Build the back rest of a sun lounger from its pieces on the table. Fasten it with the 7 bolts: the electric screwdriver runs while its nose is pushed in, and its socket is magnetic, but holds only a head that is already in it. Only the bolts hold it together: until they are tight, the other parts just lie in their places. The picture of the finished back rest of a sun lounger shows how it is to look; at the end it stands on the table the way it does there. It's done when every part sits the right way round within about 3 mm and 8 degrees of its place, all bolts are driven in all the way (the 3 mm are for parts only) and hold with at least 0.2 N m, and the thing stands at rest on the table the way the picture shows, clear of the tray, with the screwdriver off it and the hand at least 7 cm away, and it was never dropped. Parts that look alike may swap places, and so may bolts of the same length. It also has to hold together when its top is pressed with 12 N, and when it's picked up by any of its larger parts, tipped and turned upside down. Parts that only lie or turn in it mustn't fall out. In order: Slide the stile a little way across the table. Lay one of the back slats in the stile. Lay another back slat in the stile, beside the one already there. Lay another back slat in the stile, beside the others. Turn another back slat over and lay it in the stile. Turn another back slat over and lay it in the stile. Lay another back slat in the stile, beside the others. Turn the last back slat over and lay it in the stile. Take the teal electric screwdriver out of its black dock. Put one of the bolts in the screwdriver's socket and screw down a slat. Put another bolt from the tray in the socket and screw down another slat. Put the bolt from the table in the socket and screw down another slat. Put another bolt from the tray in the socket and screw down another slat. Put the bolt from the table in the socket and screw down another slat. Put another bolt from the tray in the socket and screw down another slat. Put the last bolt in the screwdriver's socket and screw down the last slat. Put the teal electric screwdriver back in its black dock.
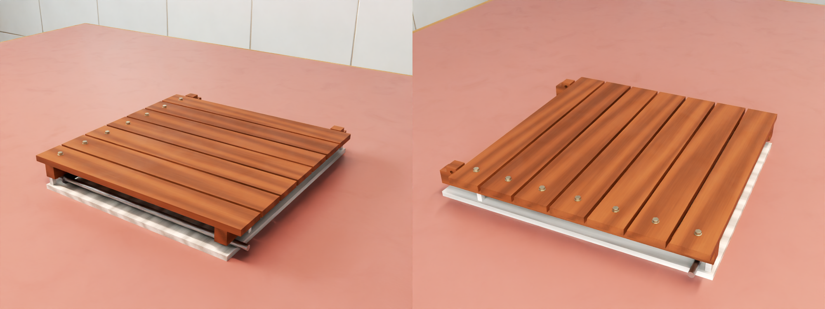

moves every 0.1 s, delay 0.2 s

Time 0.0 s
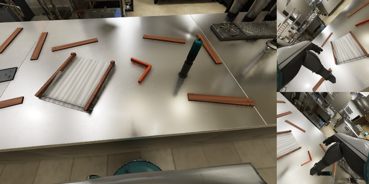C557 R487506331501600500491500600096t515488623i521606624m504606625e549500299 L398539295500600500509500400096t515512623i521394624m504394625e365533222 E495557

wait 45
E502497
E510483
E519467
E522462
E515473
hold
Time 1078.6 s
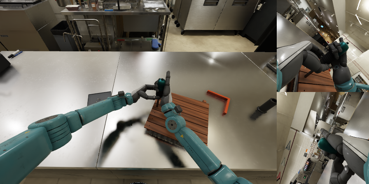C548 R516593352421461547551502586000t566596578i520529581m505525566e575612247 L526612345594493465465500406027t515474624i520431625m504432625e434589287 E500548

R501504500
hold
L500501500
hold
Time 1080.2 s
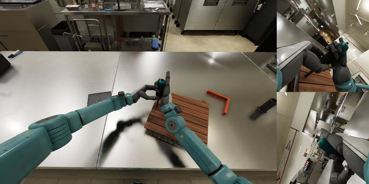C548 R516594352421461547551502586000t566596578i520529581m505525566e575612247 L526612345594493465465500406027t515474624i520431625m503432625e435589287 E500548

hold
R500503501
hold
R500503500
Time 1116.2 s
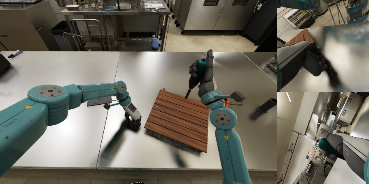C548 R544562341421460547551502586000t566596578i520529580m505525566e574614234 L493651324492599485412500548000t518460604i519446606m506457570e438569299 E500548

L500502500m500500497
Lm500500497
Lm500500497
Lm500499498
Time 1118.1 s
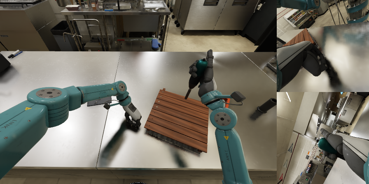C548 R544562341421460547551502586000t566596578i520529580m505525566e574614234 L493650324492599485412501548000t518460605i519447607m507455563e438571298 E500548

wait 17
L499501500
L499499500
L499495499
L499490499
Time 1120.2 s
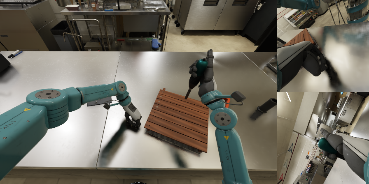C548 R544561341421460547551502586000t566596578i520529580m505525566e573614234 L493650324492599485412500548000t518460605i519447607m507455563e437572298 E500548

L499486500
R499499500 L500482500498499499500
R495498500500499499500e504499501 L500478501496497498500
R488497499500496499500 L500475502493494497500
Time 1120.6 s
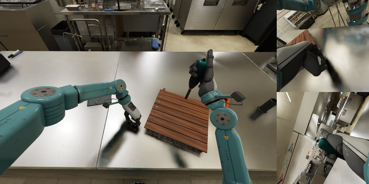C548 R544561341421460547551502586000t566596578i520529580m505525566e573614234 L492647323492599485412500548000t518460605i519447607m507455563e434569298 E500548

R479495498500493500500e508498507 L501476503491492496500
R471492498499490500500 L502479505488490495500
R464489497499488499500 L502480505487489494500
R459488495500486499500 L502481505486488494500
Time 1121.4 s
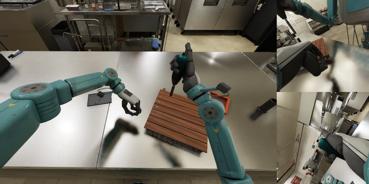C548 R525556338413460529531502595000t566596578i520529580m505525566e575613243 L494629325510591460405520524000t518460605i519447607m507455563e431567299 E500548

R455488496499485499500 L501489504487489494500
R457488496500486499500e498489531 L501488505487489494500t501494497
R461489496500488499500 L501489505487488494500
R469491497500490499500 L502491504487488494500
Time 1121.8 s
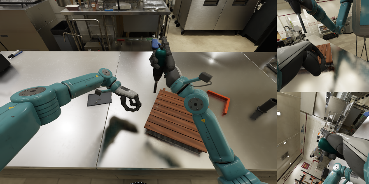C548 R503551336409460507507502600000t566596578i520529580m505525566e574610255 L495622327527579445405533500000t518460605i519447607m507455563e430569298 E500548

R477493497500492499500 L502492504487488493500
R486496498500495499500 L502494503486488493500
R494498500 L501494503486488494500
L501496502487488494500
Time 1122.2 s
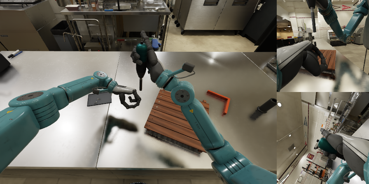C548 R490547334409460493491502600000t566596578i520529580m505525566e573606265 L497617329544564437411539477000t518460605i519447607m507455563e428573296 E500548

L501496503487488494500
L501498503486489494500
L502498502487489494500
L502499502488489494500
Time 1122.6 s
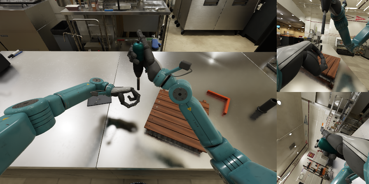C548 R488547334409460491490502599000t566596578i520529580m505525566e572605266 L498615330560546435420540454000t518460605i519447607m507455563e424577293 E500548

L501499502487488494500
L501501502487488494500
L501503502487488494500
L502504501486488493500
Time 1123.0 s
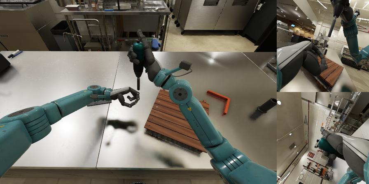C548 R488547334409460491490502599000t566596578i520529580m505525566e572605266 L499613331574528439433535435000t518460605i519447607m507455563e419582288 E500548

L502504501486488493500
L502505501487488494500
L502506501487488494500
L502507501487488494500
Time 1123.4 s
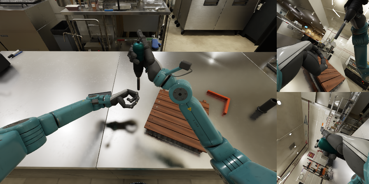C548 R488547334409460491490502599000t566596578i520529580m505525566e572605266 L500614332586509449449526418000t518460605i519447607m507455563e416588282 E500548

L502508501487489494500
L502509500488489494500
L503509500489490495500
L503507500490491496500
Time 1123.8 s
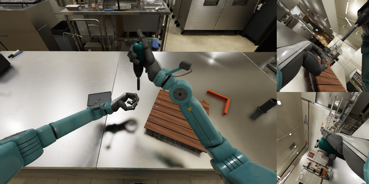C548 R488547334409460491490502599000t566596578i520529580m505525566e572605266 L501616333593493464465513407000t518460605i519447607m507455563e414594275 E500548

L502505500493494497500
L501503500496496498500
L501501500498498499500
hold
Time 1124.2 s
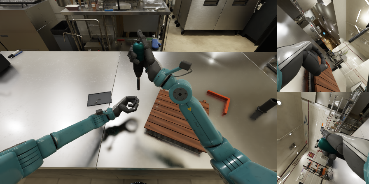C548 R488547334409460491490502599000t566596578i520529580m505525566e572605266 L502619334596483478478501403000t518460605i519447607m507455563e414598269 E500548

hold
hold
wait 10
B500504500
B500515499
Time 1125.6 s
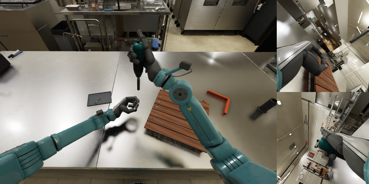C548 R488547334409460491490502599000t566596578i520529580m505525566e572605266 L502619334596482480479499402000t518460605i519447607m507455563e414599268 E500548

B500530498
B500542498
L497500500 B500547498
B500542498
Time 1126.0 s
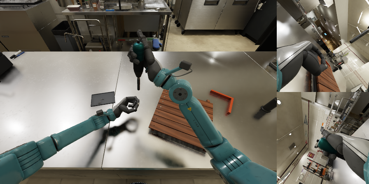C548 R488547334409460491490502599000t566596578i520529580m505525566e574605266 L502619334596482480479499402000t518460605i519447607m507455563e416599268 E500548

B500529498
B500513499
hold
hold
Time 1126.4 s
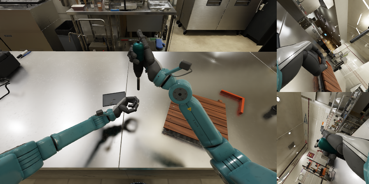C548 R488547334409460491490502599000t566596578i520529580m505525566e574605266 L503619334596482480479499402000t518460605i519447607m507455563e416599268 E500548

hold
hold
hold
hold
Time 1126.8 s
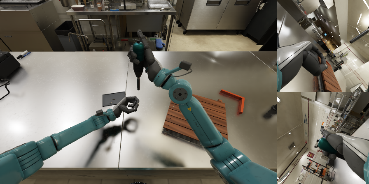C548 R488547334409460491490502599000t566596578i520529580m505525566e572605266 L502619334596482480479499402000t518460605i519447607m507455563e414599268 E500548

hold
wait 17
Lt502495497
hold
hold
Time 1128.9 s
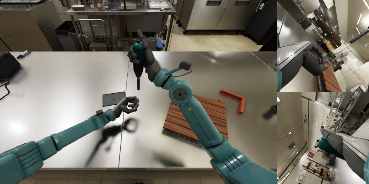C548 R488547334409460491490502599000t566596578i520529580m505525566e572605266 L502619334596482480479499402000t518460605i519447607m507455563e414599268 E500548

hold
hold
hold
hold
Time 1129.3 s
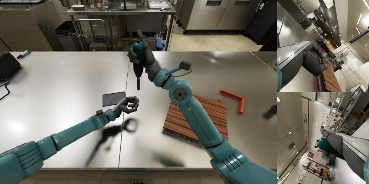C548 R488547334409460491490502599000t566596578i520529580m505525566e572605266 L502619334596482480479499402000t519460605i519447607m507455563e414599268 E500548

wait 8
Lt500495497
hold
hold
hold
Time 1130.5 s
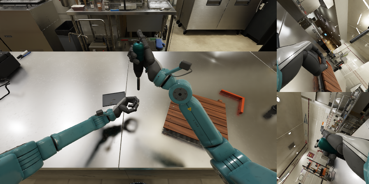C548 R488547334409460491490502599000t566596578i520529580m505525566e572605266 L502619334596482480479499402000t519460605i519447607m507455563e414599268 E500548

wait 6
R500500500
R499503500 L500500500500501500500
R499509499500499499500 L500500500500503500500
R500516499500497499500 L500500500500505500500
R501521500500496500500e525491505 L500500500500506500500
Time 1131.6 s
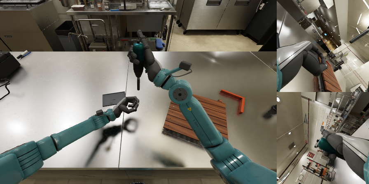C548 R488547334409460491490502599000t566596578i520529580m505525566e572605266 L502619334596482479479499402000t519460605i519447607m507455563e414599269 E500548

R501527500500497499500e515497498 L500500501500505500500
R499529500500497499500 L500500500500503500500
R499527499500496499500
R500522499500497500500
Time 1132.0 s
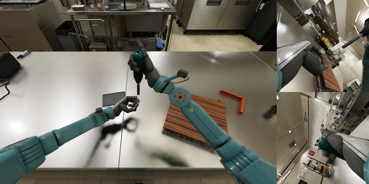C548 R488556333409460488486502599000t566596578i520529580m505525566e580603266 L502619334594482472472499404000t519460605i519447607m507455563e416597272 E500548

R500517499501498500500
R500512499
R499507499500499499500
R500503500
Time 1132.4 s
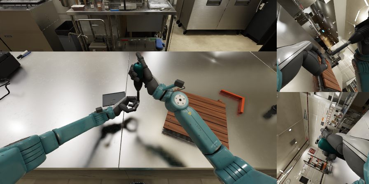C548 R488566333410460484482502598000t566596578i520529580m505525566e573608259 L502619334594482471471500404000t519460605i519447607m507455563e416597272 E500548

R500501500
hold
L500500500
hold
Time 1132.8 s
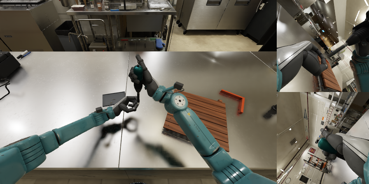C548 R488568333410460483481502598000t566596578i520529580m505525566e572609258 L502619334594482471471500404000t519460605i519447607m507455563e416597272 E500548

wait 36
R499500500
R499501500
R500501500
R500501500
hold
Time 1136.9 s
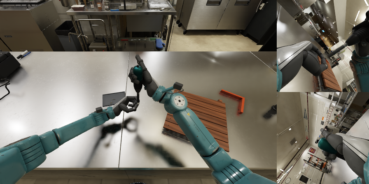C548 R488568333410460483481502598000t566596578i520529580m505525566e572609258 L502619334594482471471500404000t519460605i519447607m507455563e416597272 E500548

R500501500 L500499500
hold
hold
R499501500
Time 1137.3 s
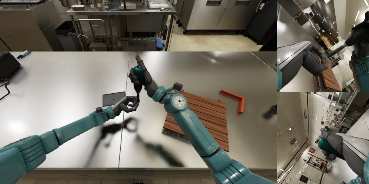C548 R488569333410460483481502598000t566596578i520529580m505525566e571609258 L502619334594482471471500404000t519460605i519447607m507455563e416597273 E500548

hold
hold
R500500500
R500501500
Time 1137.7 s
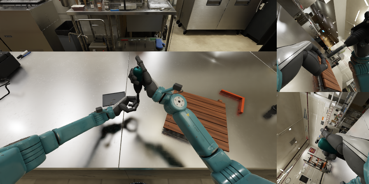C548 R488569333410460483481502598000t566596578i520529580m505525566e571609258 L502619334594482471471500404000t519460605i519447607m507455563e416597273 E500548

hold
R500501500 Lt499495497
hold
hold
Li501506496
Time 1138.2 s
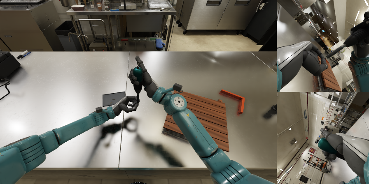C548 R488570333410460483481502598000t566596578i520529580m505525566e571610257 L502619334594482471471500404000t518460605i519447607m507455563e416597273 E500548

hold
hold
hold
Re494502496
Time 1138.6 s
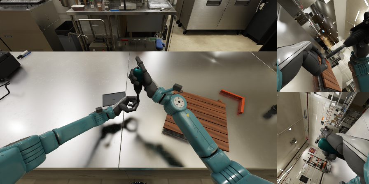C548 R488570333410460483481502598000t566596578i520529580m505525566e571610257 L502619334594482471471500404000t518460605i519447607m507455563e416597273 E500548

hold
hold
R500500500
hold
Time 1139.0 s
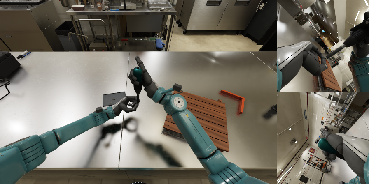C548 R488570333410460483481502598000t566596578i520529580m505525566e569610256 L502619334594482471471500404000t518460605i519447607m507455563e416597273 E500548

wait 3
R500500499
hold
R500501500
hold
hold
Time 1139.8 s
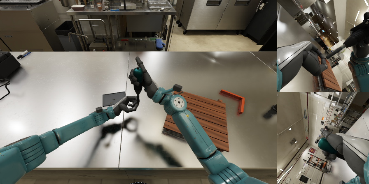C548 R488571333410460483481502598000t566596578i520529580m505525566e569610256 L502619334594482471471500404000t518460605i519447607m507455563e416597273 E500548

hold
R500500499
R500501499
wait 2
R500500500
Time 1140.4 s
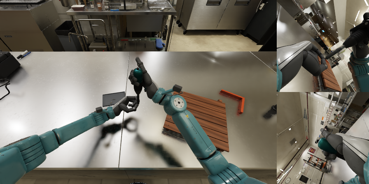C548 R488571333410460483481502598000t566596578i520529580m505525566e568610256 L502619334594482471471500404000t518460605i519447607m507455563e416597273 E500548

Lt501495498
R500501500
hold
hold
hold
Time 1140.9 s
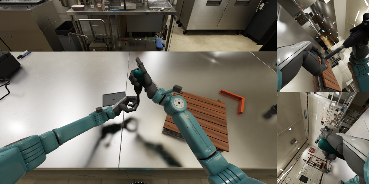C548 R488572333410460483481502598000t566596578i520529580m505525566e568611255 L502619334594482471471500404000t518460605i519447607m507455563e416597273 E500548

R500500499
R500501499
hold
hold
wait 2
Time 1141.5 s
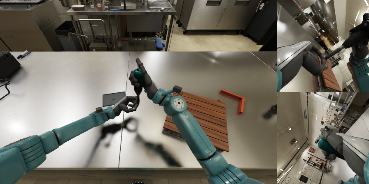C548 R488572332410460483481502598000t566596578i520529580m505525566e568611255 L502619334594482471471500404000t518460605i519447607m507455563e416597273 E500548

hold
hold
R500501500
hold
R500500500
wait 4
L500500500
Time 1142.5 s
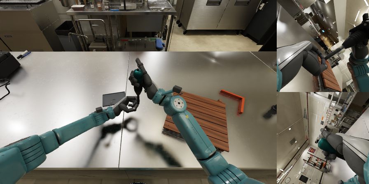C548 R488572332410461483481502598000t566596578i520529580m505525566e568611255 L502619334594482471471500404000t518460605i519447607m507455563e416597273 E500548

hold
hold
hold
hold
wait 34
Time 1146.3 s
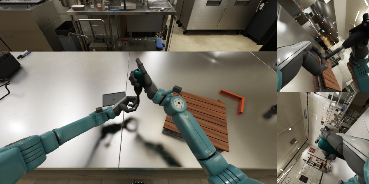C548 R488572332410460483481502598000t566596578i520529580m505525566e568611255 L502619334594482471471500404000t518460605i519447607m507455563e416597273 E500548

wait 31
Lt502495498
hold
hold
hold
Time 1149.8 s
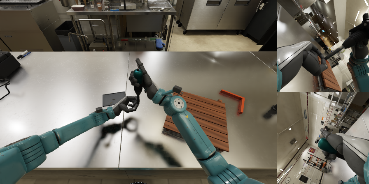C548 R488572332410460483481502598000t566596578i520529580m505525566e568611255 L502619334594482471471500404000t518460605i519447607m507455563e416597273 E500548

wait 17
Lt501495497
hold
hold
hold
hold
hold
hold
hold
hold
hold
hold
hold
hold
